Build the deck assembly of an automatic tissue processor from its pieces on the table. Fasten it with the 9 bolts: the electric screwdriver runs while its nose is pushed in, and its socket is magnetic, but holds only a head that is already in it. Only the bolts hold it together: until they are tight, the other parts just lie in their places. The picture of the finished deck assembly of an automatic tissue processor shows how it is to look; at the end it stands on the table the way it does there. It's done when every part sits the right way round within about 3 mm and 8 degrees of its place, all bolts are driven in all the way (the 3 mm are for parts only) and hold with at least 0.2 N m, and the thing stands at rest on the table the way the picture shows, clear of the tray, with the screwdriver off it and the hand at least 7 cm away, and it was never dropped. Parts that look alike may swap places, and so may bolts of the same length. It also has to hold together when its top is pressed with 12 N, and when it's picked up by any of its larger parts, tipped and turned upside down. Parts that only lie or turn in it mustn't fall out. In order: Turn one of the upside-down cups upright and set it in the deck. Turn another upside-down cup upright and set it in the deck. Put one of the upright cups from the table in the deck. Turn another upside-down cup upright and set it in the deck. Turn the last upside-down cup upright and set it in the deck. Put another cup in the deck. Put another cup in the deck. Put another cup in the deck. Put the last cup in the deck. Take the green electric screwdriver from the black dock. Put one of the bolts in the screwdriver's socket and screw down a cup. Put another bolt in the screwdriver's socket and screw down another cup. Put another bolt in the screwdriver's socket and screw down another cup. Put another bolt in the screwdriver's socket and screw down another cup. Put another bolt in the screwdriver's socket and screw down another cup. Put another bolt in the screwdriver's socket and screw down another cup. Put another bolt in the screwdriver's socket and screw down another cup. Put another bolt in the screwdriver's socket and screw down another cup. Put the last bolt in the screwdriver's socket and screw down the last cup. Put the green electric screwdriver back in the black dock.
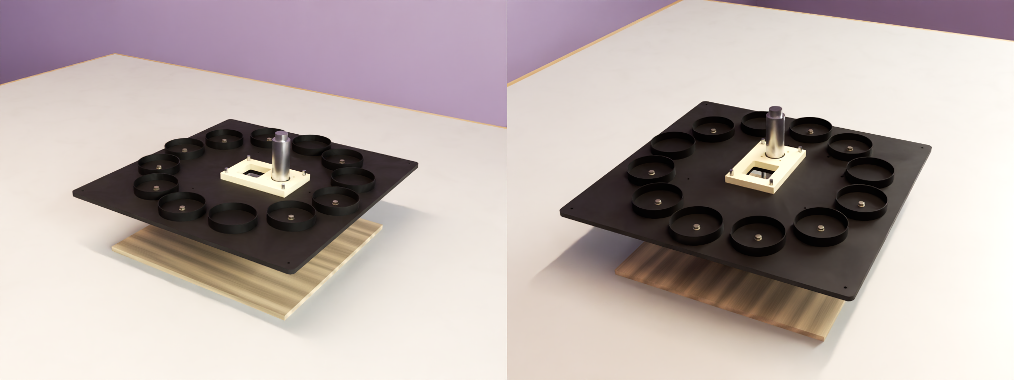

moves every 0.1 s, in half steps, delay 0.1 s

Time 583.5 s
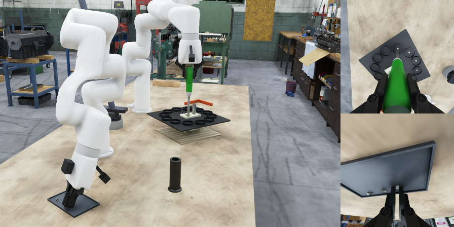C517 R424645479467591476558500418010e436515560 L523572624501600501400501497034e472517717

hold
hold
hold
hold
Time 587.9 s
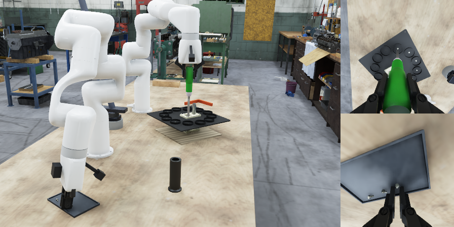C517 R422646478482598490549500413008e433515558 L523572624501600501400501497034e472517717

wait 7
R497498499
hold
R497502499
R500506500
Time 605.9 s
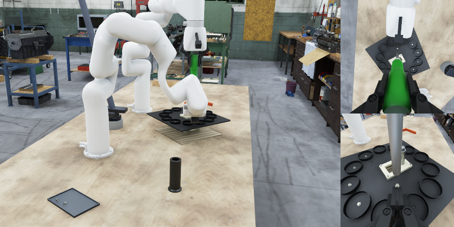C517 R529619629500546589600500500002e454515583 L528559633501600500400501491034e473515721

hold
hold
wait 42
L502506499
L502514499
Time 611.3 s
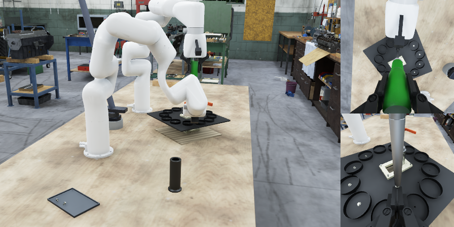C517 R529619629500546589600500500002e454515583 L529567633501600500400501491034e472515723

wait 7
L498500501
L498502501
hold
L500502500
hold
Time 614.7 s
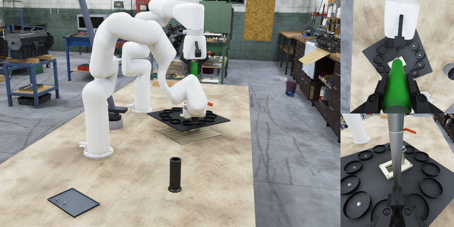C517 R529619629500546589600500500002e454515583 L528568633501600500400501491034e472514723

hold
hold
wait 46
R500500500500500500514
R500500500500500500505
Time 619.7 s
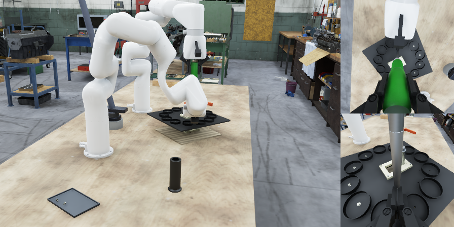C517 R529619629500546589600500500005e454515583 L528568633501600501400501491034e472514723

hold
hold
R500498494 L500492500
R500490481 L500488500
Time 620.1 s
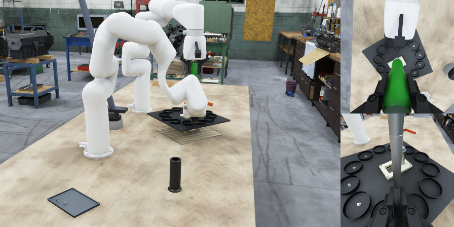C517 R529619629500546589600500500011e454515583 L528569633501600501400501491034e472514723

R493484458 L504484499
R474486437498500501500 L513488494
R452492421494500502500 L522498489
R439494410490500503500 L528506483
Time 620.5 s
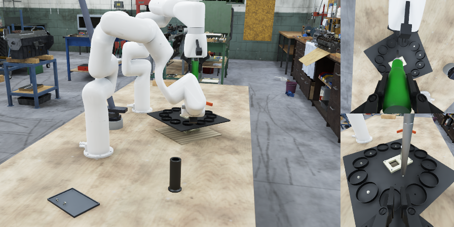C517 R524617618501548588600500499011e449513581 L531567632501600501400501491034e473515721

R429496407487500504500 L530512480
R425500408481500508500 L530522482
R422502405476502510500 L527528485
R424504404471502509500 L518528490
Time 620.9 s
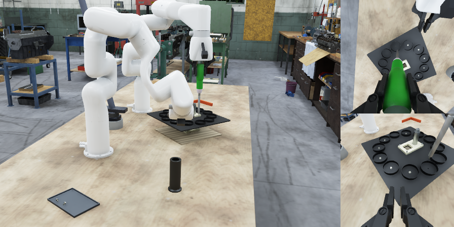C517 R511616601500556583600503498011e440511581 L536570629501600501400501491034e476518717

R424504404468504510500 L508524493
R429500405468504510500 L504524499
R426500404468504510500 L502520499
R426502402466504511500 L500512500
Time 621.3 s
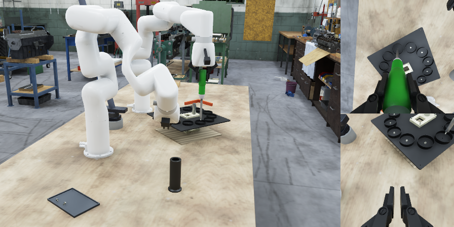C517 R494617579499574567599509492011e422509585 L538576628501600501400501491034e477519715

R424502402466504511500 L498508501
R426500402466504511500
R424502402466504511500
R426502402465506509500
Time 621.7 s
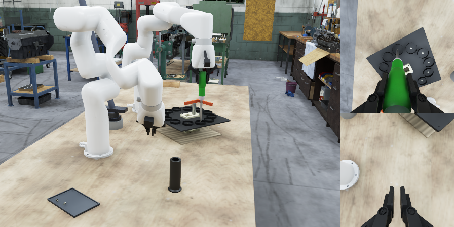C517 R479617559496587549598513486011e412510591 L538577628501600500400501491034e477519715

R426502404465506509500
R428500403464506507500
R424502404464506507500
R424504404466506506500e494508533
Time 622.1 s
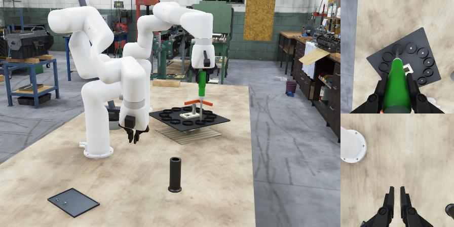C517 R464617540494596528597513478011e406513598 L538577628501600500400501491034e477519715

R424508402466508506504
R426514404466508506500
R427518405464508505500
R427522407464506505500
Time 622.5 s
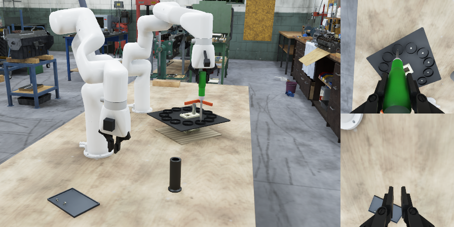C517 R448620521492599506595510470015e407513601 L538577628501600500400501491034e477519715

R428528409464506505497
R427534407466508504500
R428540411469506501500
R430546411471506501500
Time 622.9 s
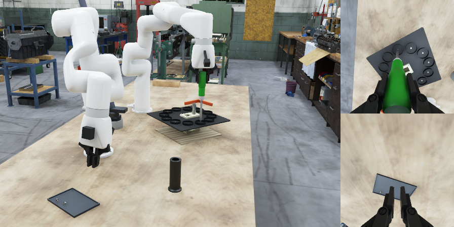C517 R434626502489598485593505464012e414511596 L538577628501600500400501491034e477519715

R434552416475504501500
R443552424482502502500
R449548438487502500500
R457544448
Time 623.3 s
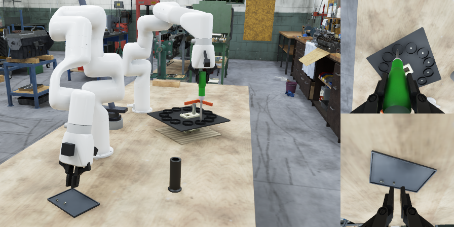C517 R422636487488596473592501461012e423510576 L538578628501600500400501491034e477519715

R470540463
R487530477
R497522490
hold
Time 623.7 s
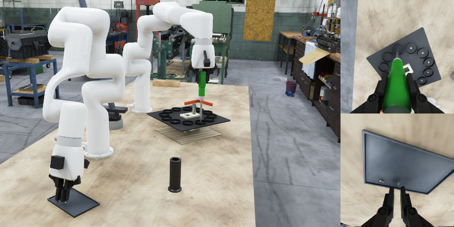C517 R418643483488595472592500461012e427512566 L538577628501600500400501491034e477519715

R500504500498500501500
hold
hold
hold
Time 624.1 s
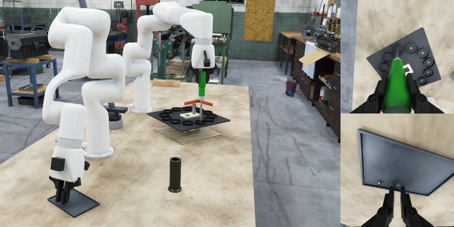C517 R418643482488595472592500461012e428512564 L538577628501600500400501491034e477519715

hold
hold
hold
hold
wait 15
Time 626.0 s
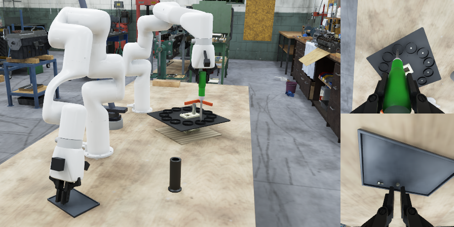C517 R418643482488595472592500461012e428512564 L538577628501600500400501491034e477519715

hold
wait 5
L499500498
L499500496
L499502496
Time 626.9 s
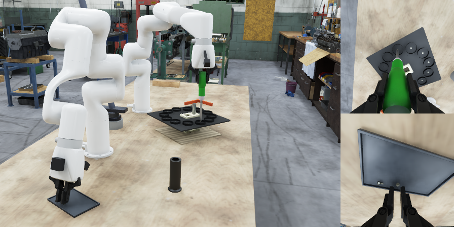C517 R418643482488595472592500461012e428512564 L538578627501600500400501491034e477519715

L497504499
L500504500
L500504500
hold
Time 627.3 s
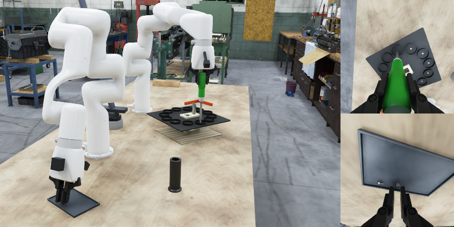C517 R418643482488595472592500461012e428512564 L537579627501600501400501491034e477519715

L500500500
L500500500
L500500500
L500500500
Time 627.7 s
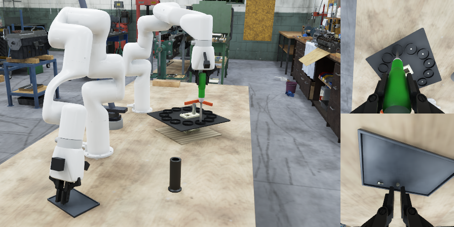C517 R418643482488595472592500461012e428512564 L538579627501600501400501491034e477519715

L500500500
hold
L500502500
hold
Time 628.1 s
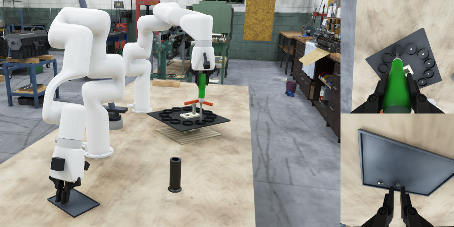C517 R418643482488595472592500461012e428512564 L538580627501600501400501491034e477519715

L498502501
hold
hold
L500504500
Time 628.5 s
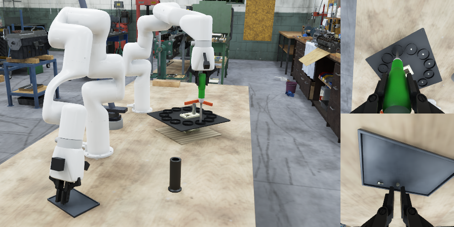C517 R418643482488595472592500461012e428512564 L537580627502600500400502491034e477519715

hold
L500502500
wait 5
Le521500514
hold
L501502502499500503500
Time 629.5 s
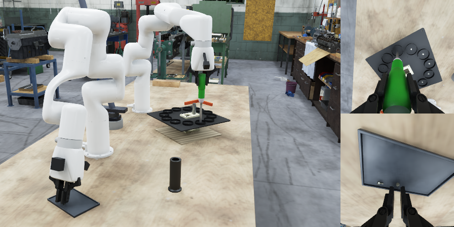C517 R418643482488595472592500461012e428512564 L537580627502600501400502491034e479519717

L501500502
L498498501
L498496501
hold
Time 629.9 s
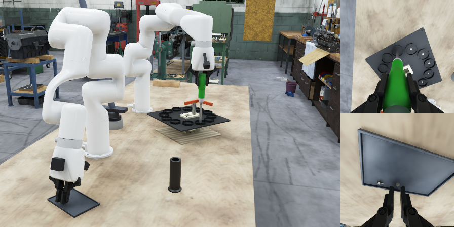C517 R418643482488595472592500461012e428512564 L537580627501600500400501491034e479518717

L500496500
hold
hold
L502498499
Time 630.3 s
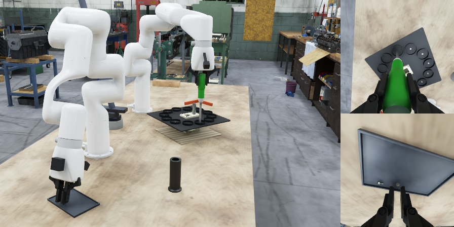C517 R418643482488595472592500461012e428512564 L537580627501600500400501491034e480519717

hold
L502500499
hold
hold
L500500500
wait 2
Le508500504
hold
